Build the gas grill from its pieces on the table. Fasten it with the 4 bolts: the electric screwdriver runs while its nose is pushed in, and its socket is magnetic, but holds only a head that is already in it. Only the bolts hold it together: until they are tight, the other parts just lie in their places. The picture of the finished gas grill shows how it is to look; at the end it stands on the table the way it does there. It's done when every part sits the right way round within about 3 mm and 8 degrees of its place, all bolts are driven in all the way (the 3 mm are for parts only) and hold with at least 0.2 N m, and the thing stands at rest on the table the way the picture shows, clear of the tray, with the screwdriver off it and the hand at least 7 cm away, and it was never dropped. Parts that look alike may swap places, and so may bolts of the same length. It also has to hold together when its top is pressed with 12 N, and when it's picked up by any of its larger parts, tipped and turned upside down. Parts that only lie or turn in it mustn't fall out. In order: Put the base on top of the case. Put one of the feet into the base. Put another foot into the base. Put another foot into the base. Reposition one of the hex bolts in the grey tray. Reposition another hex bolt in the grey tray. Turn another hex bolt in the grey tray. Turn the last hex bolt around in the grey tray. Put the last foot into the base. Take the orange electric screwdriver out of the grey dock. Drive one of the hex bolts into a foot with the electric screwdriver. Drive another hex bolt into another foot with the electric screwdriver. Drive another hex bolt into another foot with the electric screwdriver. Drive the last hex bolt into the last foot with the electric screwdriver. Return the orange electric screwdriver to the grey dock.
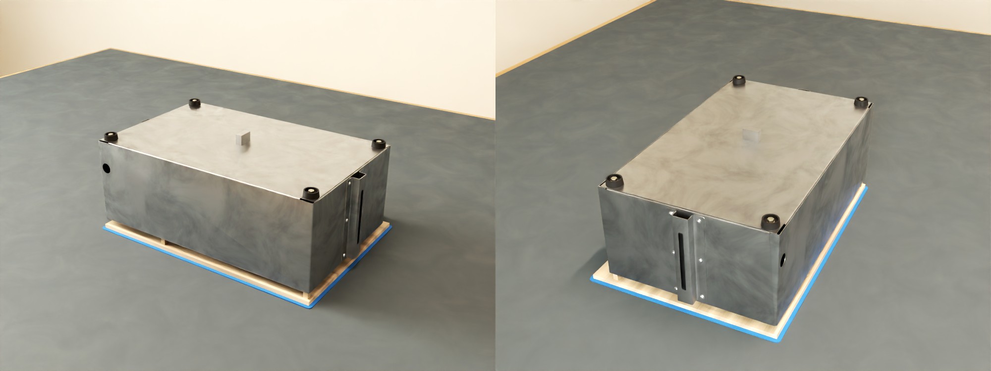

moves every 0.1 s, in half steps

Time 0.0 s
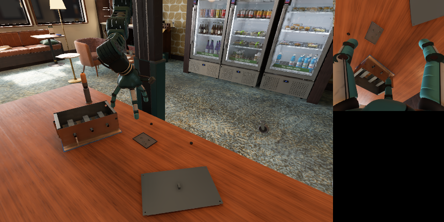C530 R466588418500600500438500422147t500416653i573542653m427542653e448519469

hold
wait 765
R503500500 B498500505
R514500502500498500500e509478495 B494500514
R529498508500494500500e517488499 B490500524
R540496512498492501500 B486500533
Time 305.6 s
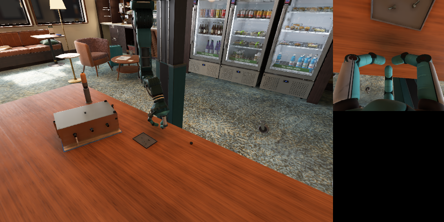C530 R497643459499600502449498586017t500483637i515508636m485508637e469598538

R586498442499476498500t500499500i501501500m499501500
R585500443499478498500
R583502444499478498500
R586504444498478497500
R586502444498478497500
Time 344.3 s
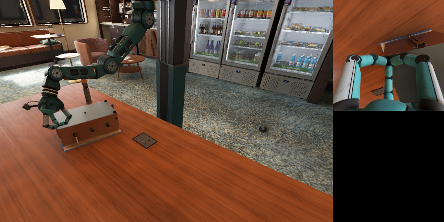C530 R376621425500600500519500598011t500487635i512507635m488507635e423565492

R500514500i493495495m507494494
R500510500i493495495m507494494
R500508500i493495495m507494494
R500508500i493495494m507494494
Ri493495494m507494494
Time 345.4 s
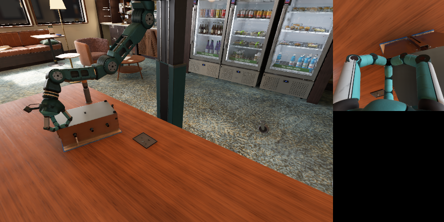C530 R375624425500600500519500598013t500485635i513508635m487507636e423566492

Ri502501501m498501501
Rt500498501
hold
hold
hold
Rm499501500
hold
hold
hold
hold
hold
hold
hold
hold
hold
hold
hold
hold
hold
hold
Ri501501501
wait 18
Ri502501501
hold
hold
hold
hold
hold
Ri501500501
hold
hold
Ri500500501
hold
hold
hold
hold
hold
hold
hold
hold
hold
hold
Ri501500500
hold
hold
hold
hold
Ri499500500
hold
hold
hold
hold
hold
hold
hold
hold
hold
hold
hold
Rt500501500
Ri501500501
hold
hold
Rt500499500
hold
hold
hold
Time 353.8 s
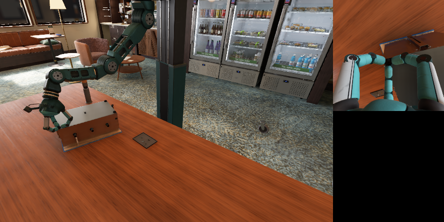C530 R376624425500600500519500598018t500483636i515509636m485509636e423566492

hold
hold
hold
hold
hold
hold
hold
hold
hold
hold
hold
hold
hold
hold
hold
Ri501501501
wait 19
Ri502501501
hold
hold
hold
hold
hold
hold
hold
Ri501500500
hold
hold
Ri500500501
hold
hold
hold
hold
hold
hold
hold
R500500500
R500490500
R503480500500498500500
R517470499503490500500
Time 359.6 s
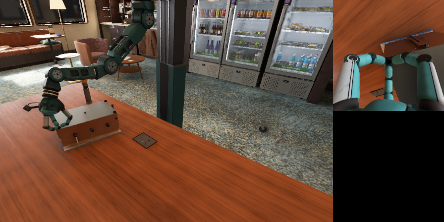C530 R376622425500600500519500598018t500483636i515509637m485509636e423566492

R537466499503480500500i500500499
R552474497503470500500
R558486500504464499500
R562494501504464499500
R562500504502464499500
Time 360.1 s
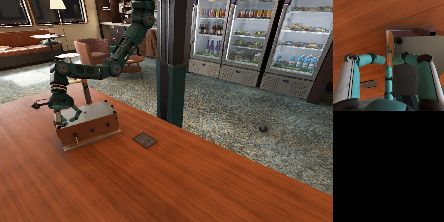C530 R390616425499600503491497600018t500483636i515509636m485509636e429570492

R562504504502464499500
R564506503502464499500
R566510506502464499500
R567514508502464499500
R567516511502464499500
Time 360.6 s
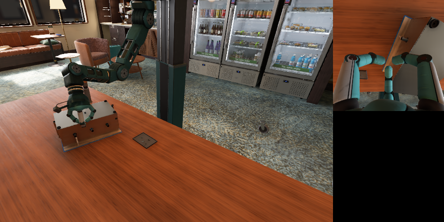C530 R407618427498600503457496590018t500483636i515509636m485509636e436576494

R567518513500464497500
R568522515500464497500
R569526516500464497500
R571528515500464497500
R569530516502464496500
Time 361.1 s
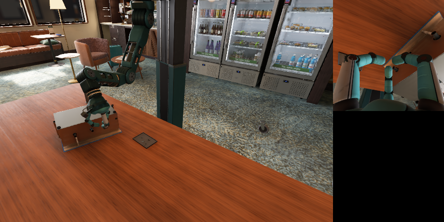C530 R427624431498600502429497570018t500483636i515509636m485509636e445583499

R571532518502464499500
R571530518502464499500
R568528518500464497500
R566526516500464497500
R565526517499464498500
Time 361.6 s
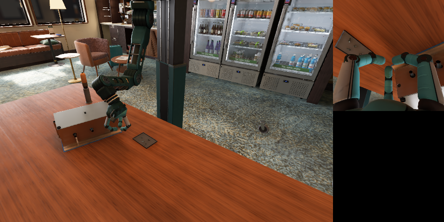C530 R446632436499600502409498541018t500483636i515509636m485509636e453587503

R561524518499464498500
R558522518499464498500
R559522517499464498500
R559524517499464498500
R556526516500464497500
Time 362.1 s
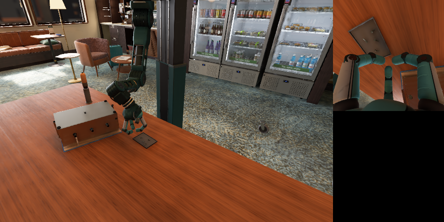C530 R462639441499600500400499507018t500483636i515509636m485509636e460590506

R547532514500468497500
R537538511499476498500
R521536507499488498500
R505528503500496500500
R498516501
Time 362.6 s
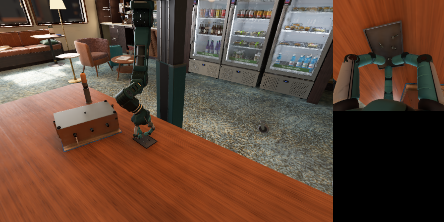C530 R471648444500600500401500489018t500483636i515509636m485509636e463590507

hold
hold
hold
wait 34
R500502500t500501500i499500500m501500500
Rt500503499i496498498m504498498
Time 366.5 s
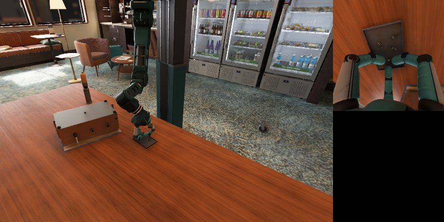C530 R470649444500600500401500489017t500483636i515509636m485509636e463590507

R500504500t500505497i493496496m506496496
R500506500t500507496i490494494m509495494
R500508500t500506496i492495495m508495495
R500508500t500505498i494497497
R500508500m505497498
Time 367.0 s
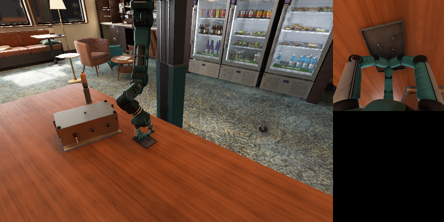C530 R471651444500600500401500489001t500491632i508504632m492505632e463590507

R500510500t500502500m505497498
R500510500t500496504i505503504m495503504
R500508500i505503504m495503504
Rm495503505
Ri502501502m495503506
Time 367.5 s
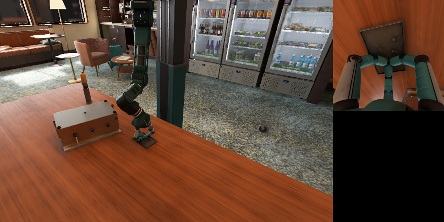C530 R471652444500600500401500489006t500487636i511506636m492505632e463590507

Rt500503501i498499501m498501505
Rt500505500i496498500m500500504
Rt500505500
Rt500505500i496497500m501500504
Rt500505500i496498500
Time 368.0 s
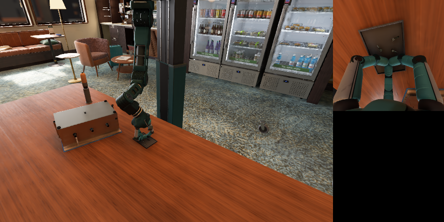C530 R471652443500600500401500489001t500491638i508505637m493504633e463590507

Rt500501499i500500499
Ri500500499m502499503
hold
hold
Rm502499503
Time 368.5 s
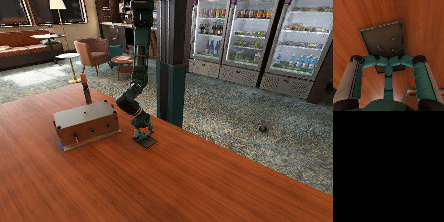C530 R470652444500600500401500489001t500490638i509505637m494503634e463590507

Rt500504497i496498497m500500501
Rt500507495i492496494m504498498
Rt500509493i489493491m507496495
hold
R500508503
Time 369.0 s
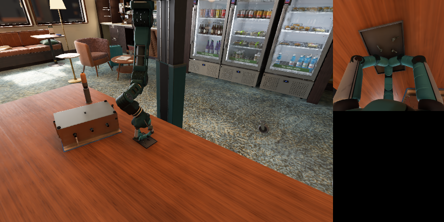C530 R471652443500600499401500489000t500492636i507504635m494504634e463590507

hold
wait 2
R500508503
R500506503
R500504503
R500502503
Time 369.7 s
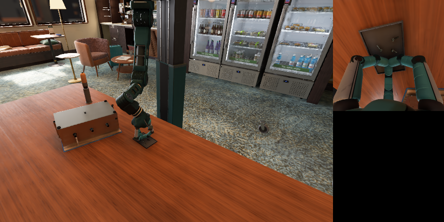C530 R471652443500600500401500489000t500492636i507504635m494504634e463590507

R500496503502502499500t500507495i491495494
R500490503t500504498i495497497m505497498
R500488503500510500500i496498497m504498498
R501492504501522502500t500504497i495497496m505497497
R500502500500494500500t500505497i494497496
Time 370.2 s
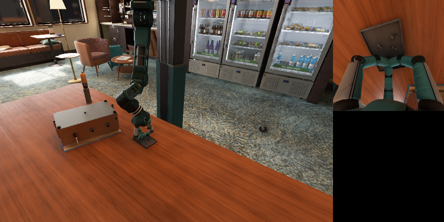C530 R471650444500600501400500498000t500492636i507504635m494504635e463591509

Rt500506496i493496495m506496496
Rm507496495
Rt500507495i492495494m508496495
R500500500i491495493m508495494
Rt500508495m509495494
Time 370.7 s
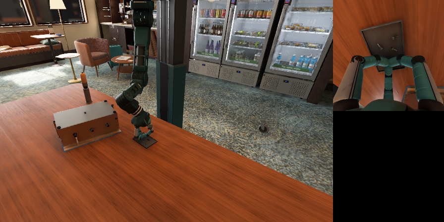C530 R470650444500600500401500490000t500493636i507504636m494504635e463590507

hold
Ri491495493
Rt500508494m509495493
Ri490494492
hold
Rt500506495i492496493m507496494
Rt500500498i499499497m501499498
Rt500493500i505503500m494503501
Rt500492500i507504501m492504502
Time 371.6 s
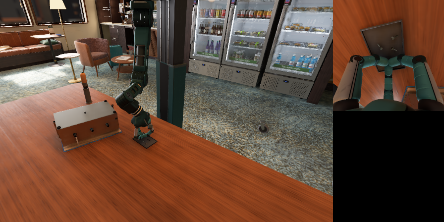C530 R471650444500600500401500490003t500489636i509505635m492505635e462590507

Rm493504502
hold
hold
Rt500499500
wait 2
R500498500
R500496500i501500500
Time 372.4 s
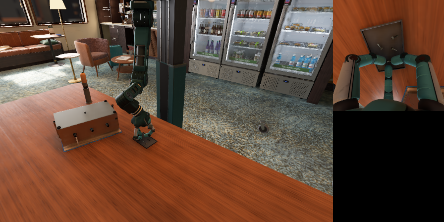C530 R471650444500600500401500490015t500484636i513508637m486508636e462590507

R500492500t500499500i502501500m499501500
R500490500
R500488500
R500486500
R500488500
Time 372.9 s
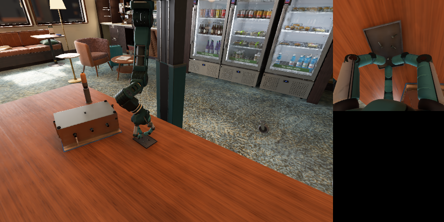C530 R471647444500600500401500490017t500483636i515509637m485509636e463590507

hold
hold
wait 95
Rt500501500i499500500
R500504503500496500500i498499499m502499499
R500510503500488500500t500503498i495497497m505497497
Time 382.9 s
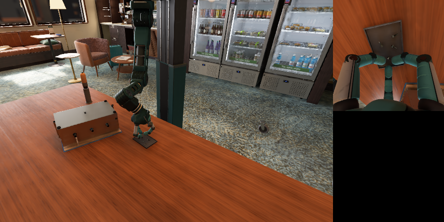C530 R470647444500600500401500487016t500484636i514508636m486508636e463590507

R500512503500488500500t500505497i493496495m507496495
R500510500t500507496i491495494m509495494
R500510500t500505498i494497497m506497497
R500508500t500504499i495497498m505497498
R500508500t500503500
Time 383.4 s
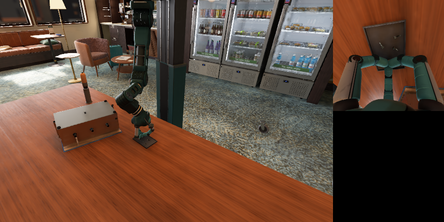C530 R470650444500600500401500483000t500491633i507504632m493504632e462590506

R501508502t500496504i504503505m495503505
R500508500t500496503i505503504
R500510500
R500508500i502501501
R500508500
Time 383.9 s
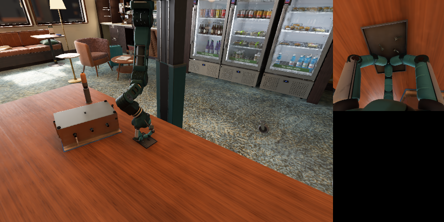C530 R471652444500600500401500483009t500487636i511507636m489507636e463590506

R498506501
hold
R500504500t500503500i498499500m502499500
Rt500505500i496498500m504498500
hold
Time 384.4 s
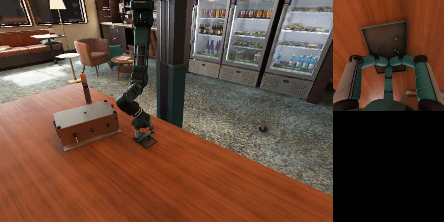C530 R471653444500600500401500483004t500491636i509505636m490506636e463590506

Rt500504500i496498500m504498500
Rt500499500i499500500m501500500
Rt500502498i496498497m504498497
Rt500505496i493496494m507496494
Rt500507495i491495493m509495493
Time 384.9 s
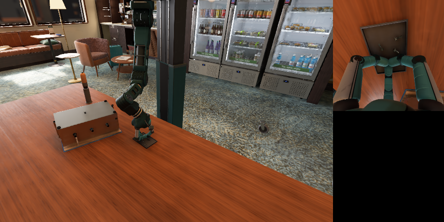C530 R470653444500600500401500483001t500492635i507504635m492505635e462590506

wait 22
Rm508494494
Rm508494494
Rm508494494
Rm508494494
Rm508494494
Rm508494494
Rm508494494
Rm508494494
Rm508494494
Rm508494494
Rm508494494
Rm508494494
Rm508494494
Rm508494494
Rm508494494
Rm508494494
Rm508494494
Rm508494494
Rm507494494
Rm507494494
Rm507494494
Rm507494494
Rm507494494
Rt500507495m507494494
Rm507494494
Rm507494494
R500502500i492495493m507494494
R500498500i492495493m507494494
R500496500i492495493m507494494
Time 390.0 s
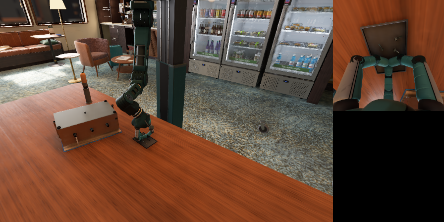C530 R471652444500600500401500483001t500492635i507504635m492505635e463590506

R500494500i492495493m507494494
R500488500500502500500i492495493m507494494
R500484503500508500500i492495493m507494494
R500488503502518499500i492495493m507494494
R500496503503528500500i492495493m507494494
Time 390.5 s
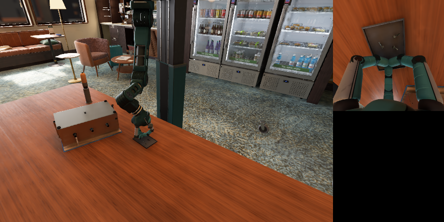C530 R470650445500600501400500490001t500492635i507504635m492505635e462590508

R501500504504534502500i492495493m507494494
R501500504504536502500i492495493m507494494
R499500506503534500500i492495493m507494494
R499500506503534500500i492495493m507494494
R499500506501536502500i492495493m507493494
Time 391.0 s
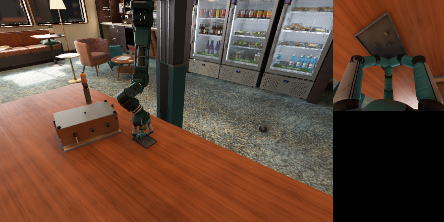C530 R470649446500600504403499523001t500492635i507504635m492505635e463592513

R501500504501534502500i492495493m507493494
R501500504503534500500i492495493m507493494
R499500506504534502500i492495493m507493494
R499500506503534500500i492495493m507493494
R498500504503534500500i492495493m507493494
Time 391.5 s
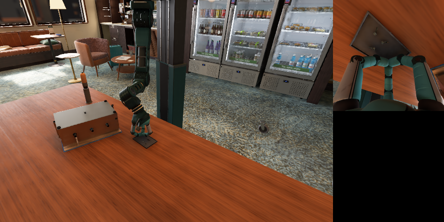C530 R471649447501600507416497554001t500492635i507504635m492505635e464594518

R498502504503530500500i492495493m507493494
R500504503501522502500i492495493m507493494
R500510503i492495493m507493494
R500514500500504500500i492495493m507493494
R500512500i492495493m507493494
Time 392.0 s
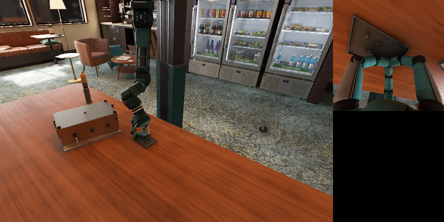C530 R470651448502600509426496568001t500492635i507504635m492505635e465595520

R500508500i492495493m507493494
Ri492495493m507493494
Ri492494493m507493494
Ri492494494m507493495
Ri492494494m507493495
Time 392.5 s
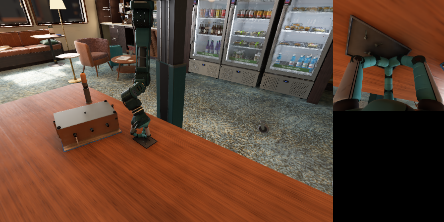C530 R470652448502600508426496568000t500492636i507504636m492505636e465595520

Ri492494493m507493494
Ri492494493m507493494
Ri492494493m507493494
Ri492494493m507493494
Ri492494493m507493494
Rt500504497i495496496m505495496
Rt500501499i499499499m501499499
Rt500499500i501500500m499500500
Rt500498500i501501500m499501500
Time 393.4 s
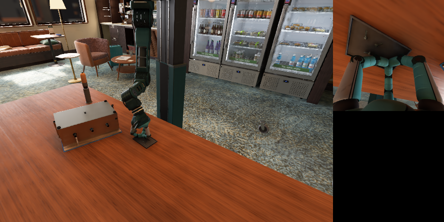C530 R470652448502600508426496568001t500491636i508504636m492505636e465595520

Rt500498500i502501500m498501500
Rt500497500i503501500m497501500
Rt500495500i505503500m495503500
Rt500495500m496502500
Ri504502500
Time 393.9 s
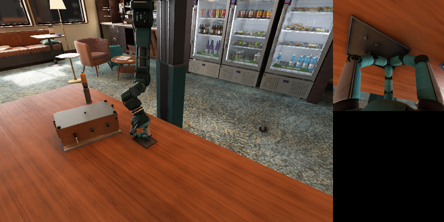C530 R470652448502600508426496568011t500486636i512507635m487507636e465595520

Ri503502501
Ri503502501
Ri503502502
hold
R500498500
R500494500t500498500i503502501m499501500
R500490500i501501500
